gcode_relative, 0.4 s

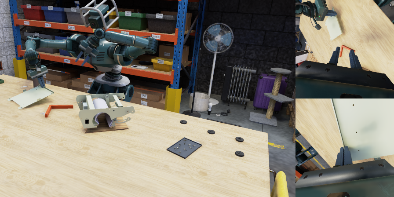R 473 -142 69, -25 7 -97, 93 -27 -26, 2. L 423 132 255, 33 -47 -82, -48 67 -57, 30. Base. Camera 1543 1115 579, -85 -40 -35, -44 89 6

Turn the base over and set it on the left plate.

T1 G91 G1 X-23.7 Y57.1 Z8.1 A0.5 B2.0 C-12.6 S0.0
